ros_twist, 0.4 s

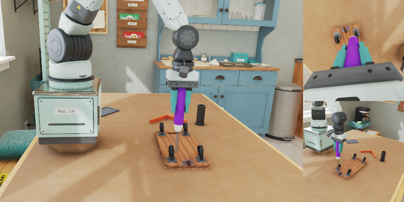R 361 -202 205, -1 -1 -100, -100 3 1, 32. Camera 144 -1026 453, 14 95 -26, 99 -14 4

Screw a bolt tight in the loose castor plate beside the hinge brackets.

twist: {linear: {x: 0.000, y: 0.000, z: 0.000}, angular: {x: 0.00, y: 0.00, z: 0.00}}
gripper: {position: 0.000}
